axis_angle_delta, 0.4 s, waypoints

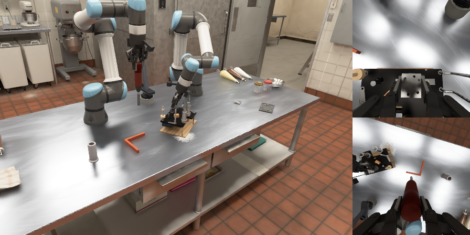R 414 -307 431, -3 0 -100, 26 -97 -1, 37. L 367 -26 137, -29 -18 -94, -50 87 -1, 39. Camera 1461 -911 775, -68 56 -46, 62 79 4

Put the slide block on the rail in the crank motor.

right position: 0.0 0.0 0.1; rotation: -0.78 -0.63 -0.05 0.4; gripper: 0.0
left position: 0.0 0.2 -1.1; rotation: -0.94 -0.17 0.30 1.7; gripper: 3.0
